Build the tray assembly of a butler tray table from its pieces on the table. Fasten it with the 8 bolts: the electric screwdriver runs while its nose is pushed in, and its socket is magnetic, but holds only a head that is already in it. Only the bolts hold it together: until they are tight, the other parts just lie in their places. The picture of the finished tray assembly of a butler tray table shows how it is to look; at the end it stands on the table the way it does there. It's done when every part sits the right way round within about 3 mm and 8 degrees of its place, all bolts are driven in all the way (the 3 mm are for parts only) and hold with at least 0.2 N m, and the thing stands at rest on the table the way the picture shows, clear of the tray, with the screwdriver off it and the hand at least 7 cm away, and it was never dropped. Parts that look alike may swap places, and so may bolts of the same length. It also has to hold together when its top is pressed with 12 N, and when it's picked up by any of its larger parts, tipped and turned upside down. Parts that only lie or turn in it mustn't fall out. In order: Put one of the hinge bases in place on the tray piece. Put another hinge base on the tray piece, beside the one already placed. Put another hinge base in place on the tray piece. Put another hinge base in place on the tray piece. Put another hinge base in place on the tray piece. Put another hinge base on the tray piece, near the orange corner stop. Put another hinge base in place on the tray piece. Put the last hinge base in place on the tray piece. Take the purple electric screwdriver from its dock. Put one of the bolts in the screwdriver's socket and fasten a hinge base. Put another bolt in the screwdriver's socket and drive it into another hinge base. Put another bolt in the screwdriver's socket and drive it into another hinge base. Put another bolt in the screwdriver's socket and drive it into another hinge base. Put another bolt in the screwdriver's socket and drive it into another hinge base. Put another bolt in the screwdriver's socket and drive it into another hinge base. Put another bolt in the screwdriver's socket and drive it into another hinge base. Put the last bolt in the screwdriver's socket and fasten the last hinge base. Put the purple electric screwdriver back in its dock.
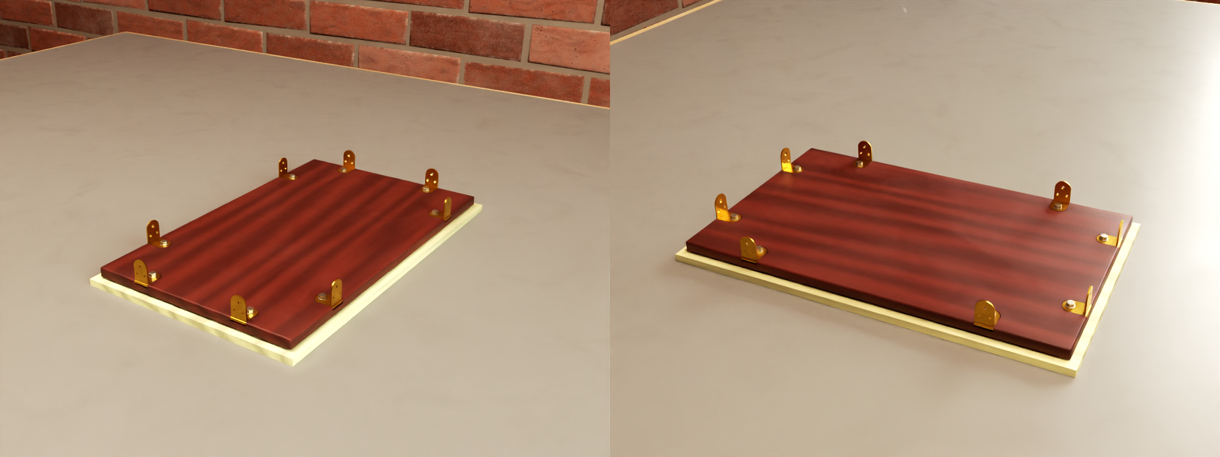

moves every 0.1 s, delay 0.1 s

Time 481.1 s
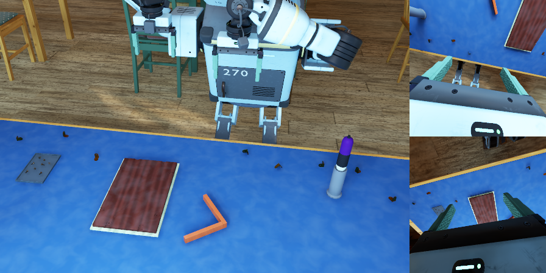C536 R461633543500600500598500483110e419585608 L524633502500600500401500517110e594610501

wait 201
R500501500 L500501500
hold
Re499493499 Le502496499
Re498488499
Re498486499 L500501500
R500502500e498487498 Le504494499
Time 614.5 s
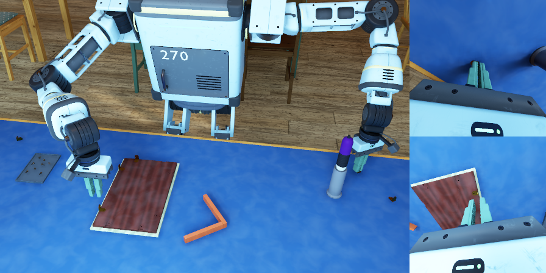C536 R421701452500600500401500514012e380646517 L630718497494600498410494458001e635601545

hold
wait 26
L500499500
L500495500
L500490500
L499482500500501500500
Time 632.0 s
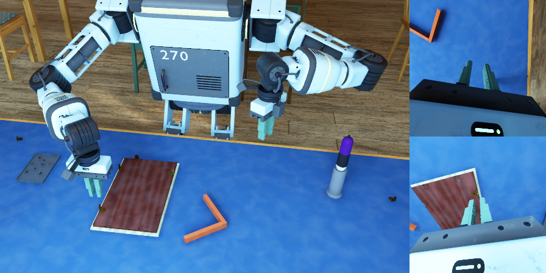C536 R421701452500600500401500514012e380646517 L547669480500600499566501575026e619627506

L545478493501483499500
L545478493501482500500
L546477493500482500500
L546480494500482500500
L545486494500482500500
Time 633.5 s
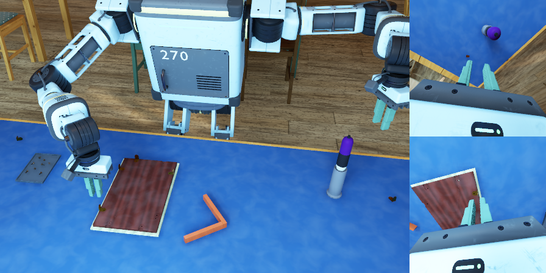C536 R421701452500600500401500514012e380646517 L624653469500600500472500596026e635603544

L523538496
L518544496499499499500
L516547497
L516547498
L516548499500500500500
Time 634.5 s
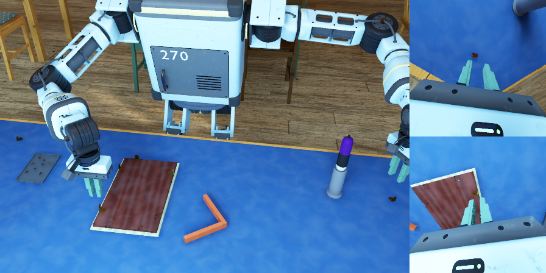C536 R421701452500600500401500514012e380646517 L645700465500600501466499594026e634613534

L506522499
L502512500
L500505500
hold
hold
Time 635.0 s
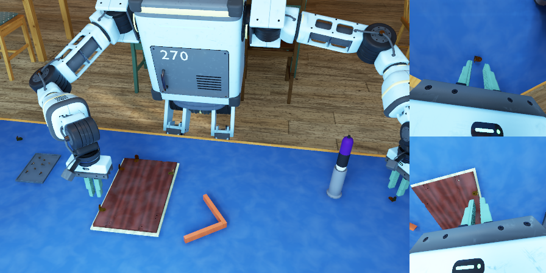C536 R421701452500600500401500514012e380646517 L648711465500600500466500594026e632618530

hold
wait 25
L500500500500497500500
L500500500500491500500
L501501499500481500500
L501502497500470500500
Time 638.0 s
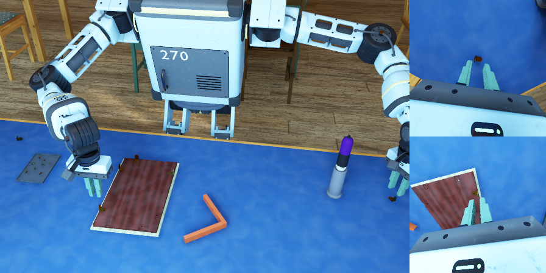C536 R421701452500600500401500514012e380646517 L648711465500600500460500592026e632618530

L501502497500461500500
L501502497500455500500
L501502496500452500500
L500502496500452500500
L500503497500453500500
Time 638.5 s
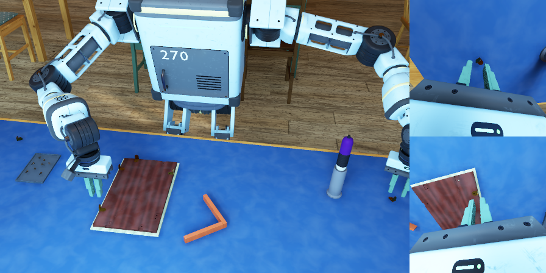C536 R421701452500600500401500514012e380646517 L648712463500600500409500542026e632620529

L501504497500456500500e498501495
L501506497500464500500
L500508498500474500500
L500512500500485500500
L501511500
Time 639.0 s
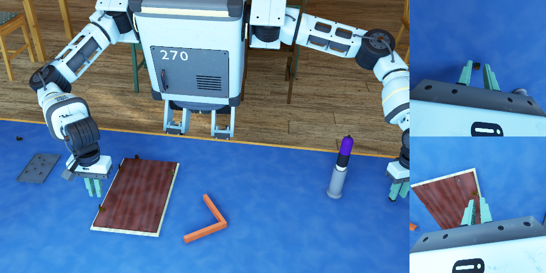C536 R421701452500600500401500514012e380646517 L648715462500600501404500471026e630622526

L500509500500499500500
L500505500
L500502500500500500474
hold
hold
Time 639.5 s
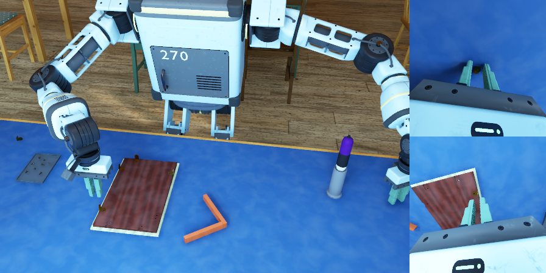C536 R421701452500600500401500514012e380646517 L648719462500600500406500466018e630624525

hold
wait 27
L500499500
L500495499
L499487499
L498478500500498501500
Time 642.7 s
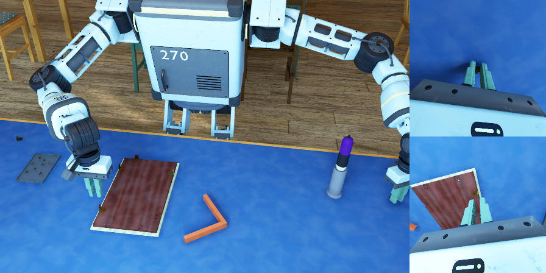C536 R421701452500600500401500514012e380646517 L648717461500600500406500466013e630624525

L496469501500496504500
L492461501501493508500
L487456500502489511500
L482454500503486513500
L480452501503485515500
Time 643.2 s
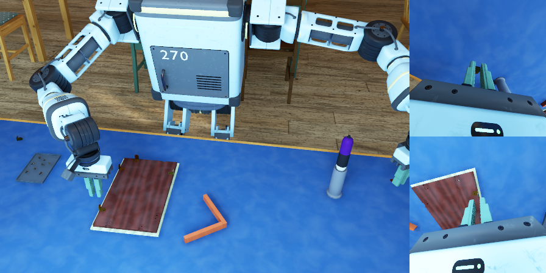C536 R421701452500600500401500514012e380646517 L644698462488599501412489454013e632616530

L479451501504484515500
L479451501505484515500
L479451500506485516500
L480451501507486516500
L480452501508486515500
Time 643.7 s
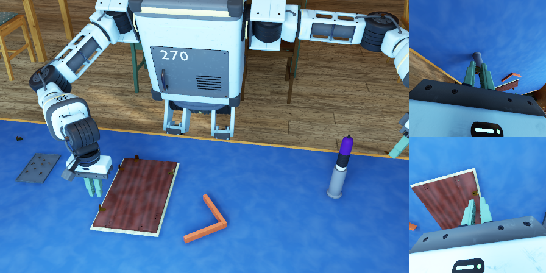C536 R421701452500600500401500514012e380646517 L633671462460592502435473429013e634610535

L478455501508486514500
L474462501508488514500
R501499500500502500500 L468472501507490512500
R504498501500505499500 L459483501507491510500
R510496503499512497504 L452491502506492509500
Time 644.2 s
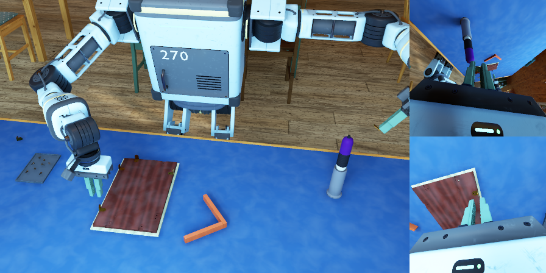C536 R422700452500600500401500516012e380646517 L618651463439580502460472413013e634608536

R519493506499523494500 L449496502506493509500
R528490508499533492497 L449498502506494509500
R534489509501541490500 L448498502506494508500e501502503
R536488509502545488500 L448499503506494508500
R537488510504546487500 L449500502505495508500
